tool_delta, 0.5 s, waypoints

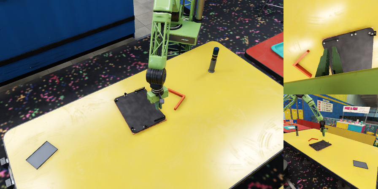R 68 1107 902, 7 99 -13, -88 0 -47, 10. Base. Camera 1971, -2 73 68, 100 3 0

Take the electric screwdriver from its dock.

R500499500499500500500 B407577538
